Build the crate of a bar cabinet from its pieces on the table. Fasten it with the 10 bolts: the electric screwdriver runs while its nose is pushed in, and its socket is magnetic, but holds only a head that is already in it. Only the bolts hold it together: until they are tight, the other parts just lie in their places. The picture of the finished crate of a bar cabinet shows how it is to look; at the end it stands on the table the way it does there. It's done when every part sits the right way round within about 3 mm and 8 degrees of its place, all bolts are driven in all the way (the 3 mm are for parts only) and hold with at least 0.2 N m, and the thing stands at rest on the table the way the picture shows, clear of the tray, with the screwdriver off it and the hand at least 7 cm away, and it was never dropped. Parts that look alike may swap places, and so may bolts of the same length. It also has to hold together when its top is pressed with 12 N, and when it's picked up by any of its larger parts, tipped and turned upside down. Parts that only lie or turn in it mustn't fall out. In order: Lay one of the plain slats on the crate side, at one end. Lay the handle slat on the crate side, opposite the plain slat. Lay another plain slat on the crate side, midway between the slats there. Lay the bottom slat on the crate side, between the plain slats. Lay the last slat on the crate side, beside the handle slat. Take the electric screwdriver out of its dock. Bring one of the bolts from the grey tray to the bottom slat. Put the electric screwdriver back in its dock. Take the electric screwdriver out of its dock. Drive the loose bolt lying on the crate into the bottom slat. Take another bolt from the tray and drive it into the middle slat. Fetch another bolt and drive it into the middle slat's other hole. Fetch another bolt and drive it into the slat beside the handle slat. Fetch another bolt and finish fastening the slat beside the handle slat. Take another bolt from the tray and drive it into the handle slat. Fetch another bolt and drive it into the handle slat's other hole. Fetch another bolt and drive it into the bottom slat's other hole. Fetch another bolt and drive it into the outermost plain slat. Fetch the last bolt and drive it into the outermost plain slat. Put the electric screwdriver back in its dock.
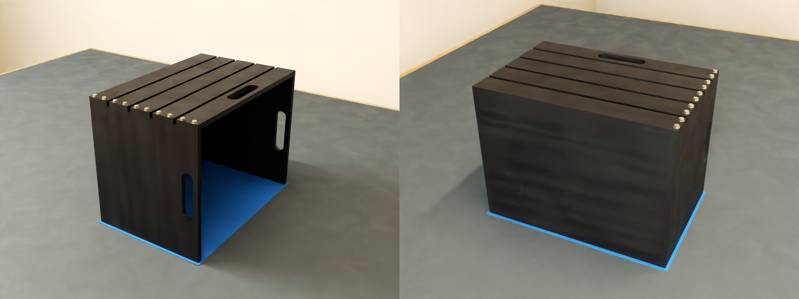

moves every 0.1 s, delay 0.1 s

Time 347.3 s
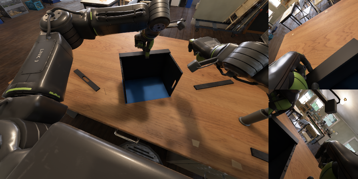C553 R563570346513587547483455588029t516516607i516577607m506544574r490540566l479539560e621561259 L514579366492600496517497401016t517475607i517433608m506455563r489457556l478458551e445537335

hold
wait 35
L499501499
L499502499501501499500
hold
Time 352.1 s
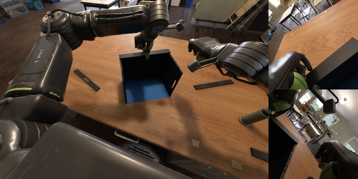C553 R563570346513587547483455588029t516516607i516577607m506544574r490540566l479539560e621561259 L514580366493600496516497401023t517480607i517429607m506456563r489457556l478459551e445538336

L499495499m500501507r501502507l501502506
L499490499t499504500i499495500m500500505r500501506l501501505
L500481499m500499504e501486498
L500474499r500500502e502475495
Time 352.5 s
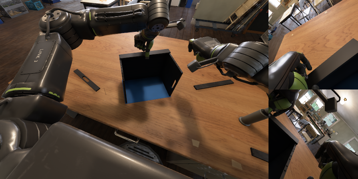C553 R563570346513587547483455588029t516516607i516577607m506544574r490540566l479539560e621561259 L514578366493600496516497401024t516480606i516426607m506457572r490460564l479461558e445537335

L500474499i500499500l500500501
L500481499r500500501
L500489499
L499495499
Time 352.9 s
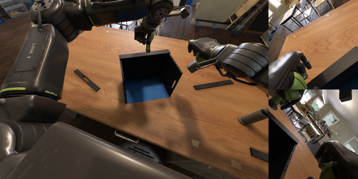C553 R563570346513587547483455588029t516516607i516577607m506544574r490540566l479539560e621562260 L514569366493600496516497401029t516483607i516423607m506456574r490460566l479461559e445530334

hold
hold
hold
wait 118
L497498499500501500500
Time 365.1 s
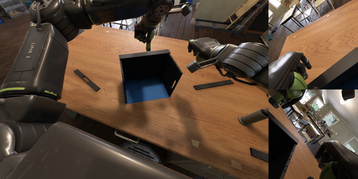C553 R563570346513587547483455588029t516516607i516577607m506544574r490540566l479539560e621562259 L514568366493600496516497401029t516483607i516423607m506456574r490460566l479461560e445529334

L491496499500502500500
L481492498500505499500
L467487496500508499500e462497493
L456485495500511499500
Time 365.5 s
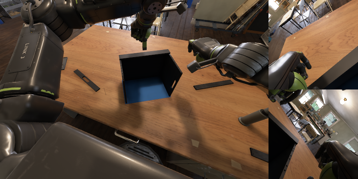C553 R563570346513587547483455588029t516516607i516577607m506544574r490540566l479539560e621562259 L510567365493600497513497401029t516483607i516423607m506456574r490460566l479461560e440529333

L451487494500512499500
L450492494500513499500
L450501495500513499500
L451509496499513499500
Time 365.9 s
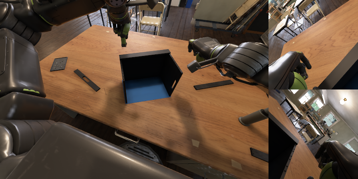C553 R564570346513587547483455588029t516516607i516577607m506544574r490540566l479539560e622562259 L488562363495600498493498400029t516483607i516423607m506456574r490460566l479461560e418531327

L451515496499513499500
L451518495500512499500e451520463
L451521494500512499500
L452522494500512499500
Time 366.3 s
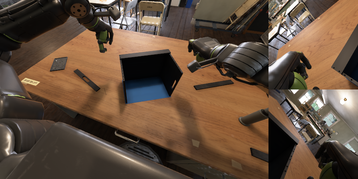C553 R564570346513587547483455588029t516516607i516577607m506544574r490540566l479539560e622561259 L467569362496600499474498403029t516483607i516423607m506456574r490460566l479461560e396540314

L452524495500512499500
L454525495500512499500
L456528495500511499500
L459532495500511500500
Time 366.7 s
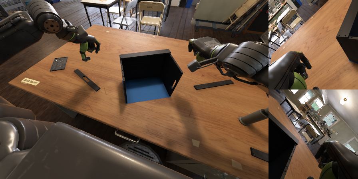C553 R564570347513587547483455588029t516516607i516577607m506544574r490540566l479539560e622561260 L447580360498600499457498410029t516483607i516423607m506456574r490460566l479461560e381549295

L463536495500510500500
L467539495500509499500
L469540495500508499500
L471541495501508499500
